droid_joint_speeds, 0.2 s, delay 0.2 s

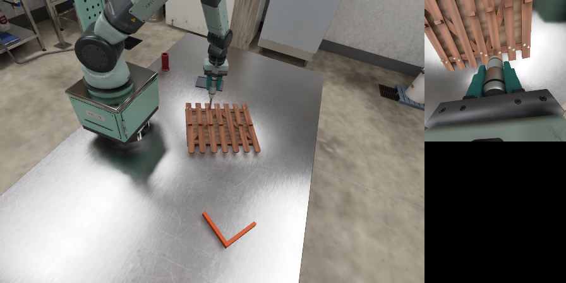R joints -22 39 30 121 -38 30 -38, 285 263 156, 0 1 -100, -89 -46 -1, 33. Camera 527 -560 773, -16 64 -75, 92 37 12

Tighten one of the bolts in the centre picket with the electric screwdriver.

[-0.01, 0.01, -0.01, 0.00, 0.00, -0.01, 0.00, 0.75]
